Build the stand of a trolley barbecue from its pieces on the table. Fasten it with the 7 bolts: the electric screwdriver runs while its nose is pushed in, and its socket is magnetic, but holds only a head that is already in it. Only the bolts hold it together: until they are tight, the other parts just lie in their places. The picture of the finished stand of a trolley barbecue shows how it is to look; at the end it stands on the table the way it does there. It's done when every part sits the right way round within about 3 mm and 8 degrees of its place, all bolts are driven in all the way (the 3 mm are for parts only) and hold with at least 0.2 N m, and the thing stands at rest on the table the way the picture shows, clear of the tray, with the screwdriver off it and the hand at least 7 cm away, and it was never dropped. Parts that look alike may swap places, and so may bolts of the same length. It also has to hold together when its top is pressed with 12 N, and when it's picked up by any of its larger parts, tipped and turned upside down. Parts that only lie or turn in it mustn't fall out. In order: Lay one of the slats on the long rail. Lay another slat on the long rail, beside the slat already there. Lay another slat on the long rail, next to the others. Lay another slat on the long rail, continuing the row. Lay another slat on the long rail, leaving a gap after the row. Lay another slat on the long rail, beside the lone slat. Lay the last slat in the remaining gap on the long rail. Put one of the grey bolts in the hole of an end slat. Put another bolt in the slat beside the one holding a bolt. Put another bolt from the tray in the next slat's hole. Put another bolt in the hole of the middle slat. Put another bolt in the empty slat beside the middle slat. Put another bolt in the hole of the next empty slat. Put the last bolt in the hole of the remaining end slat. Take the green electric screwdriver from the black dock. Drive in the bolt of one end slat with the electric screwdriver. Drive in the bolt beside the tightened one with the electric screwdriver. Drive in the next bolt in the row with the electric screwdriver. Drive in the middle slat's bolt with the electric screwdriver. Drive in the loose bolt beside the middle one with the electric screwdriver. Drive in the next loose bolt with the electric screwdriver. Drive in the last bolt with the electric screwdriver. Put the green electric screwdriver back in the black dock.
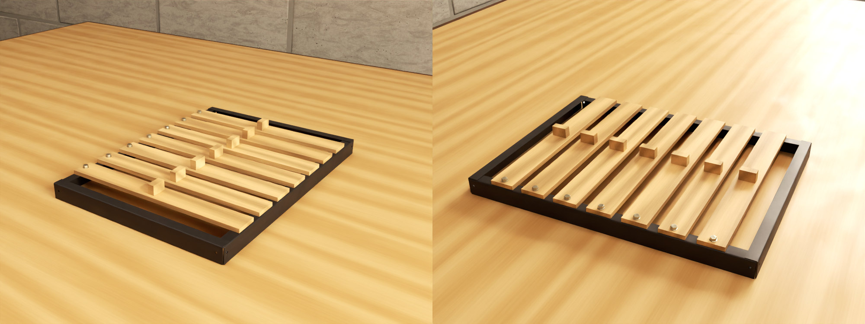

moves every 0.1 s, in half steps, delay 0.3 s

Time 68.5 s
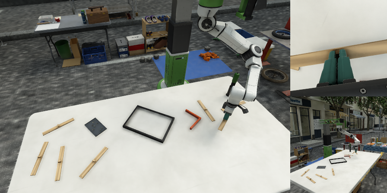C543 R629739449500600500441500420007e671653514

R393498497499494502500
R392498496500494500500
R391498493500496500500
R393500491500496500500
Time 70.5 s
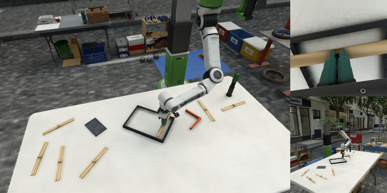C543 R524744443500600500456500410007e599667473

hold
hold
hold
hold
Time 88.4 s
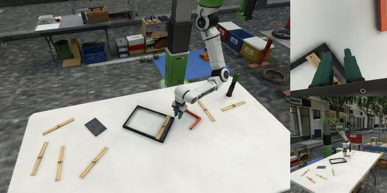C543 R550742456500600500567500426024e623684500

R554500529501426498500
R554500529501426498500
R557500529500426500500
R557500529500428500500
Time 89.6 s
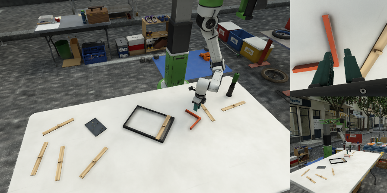C543 R588742474500600499564501577024e635692544

R554498529500428500500
R551502527501434498500
R540508520501446498500
R528512513500462500500
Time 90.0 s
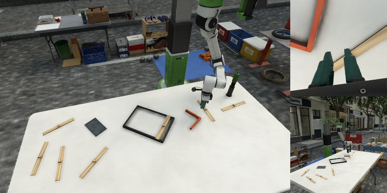C543 R600741480499600500515500599024e636690556

R515514507500480500500
R506514502
R500510500
hold
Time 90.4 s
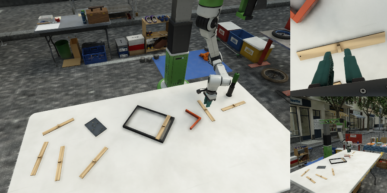C543 R609743485500600500475500597024e635690564

hold
hold
hold
hold
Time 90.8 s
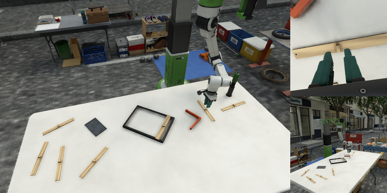C543 R609745485500600500472500596024e635690565

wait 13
R500500500
R500510500
R500522500
R500530500500498500500e492502504
R502534501
R500528500
R500520500
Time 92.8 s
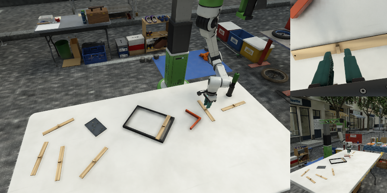C543 R609747485500600500472500596024e635690565

R498514499
R500512500
hold
R500502500
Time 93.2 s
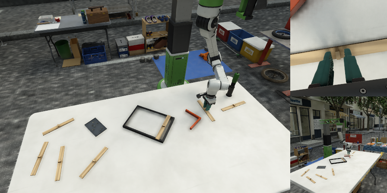C543 R610753485500600500471500596024e633690565

hold
R499500502500500500476
hold
hold
hold
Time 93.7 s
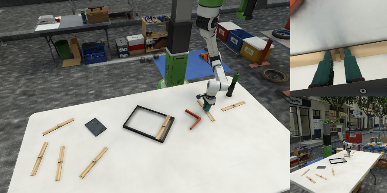C543 R610755485500600500471500596024e633690565

hold
hold
hold
hold
hold
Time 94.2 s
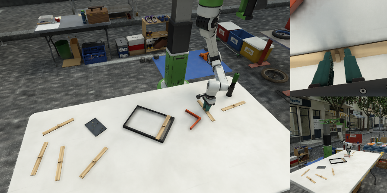C543 R609755485500600500471500596019e633690565

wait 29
R500498500
R500488500
R498472499500502500500
R491452495500510500500
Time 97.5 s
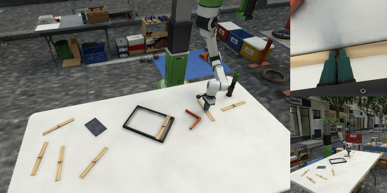C543 R609755485500600500471500596007e633690565

R481440492500522500500
R463444485500544500500e506506468
R447458479500562500500
R438476474500572500500
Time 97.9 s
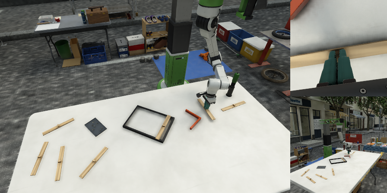C543 R609751485500600500473500596007e634690564

R438488474500576500500
R438496474500576500500e490508443
R436498473500574500500
R435498475500574500500
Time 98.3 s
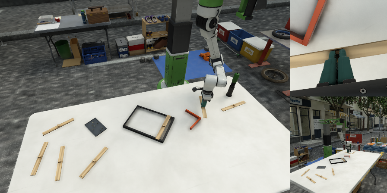C543 R599740481500600500515500599007e636691555

R435498475500574500500
R438498474500574500500
R439498473499576502500
R439498473499576502500e471504450
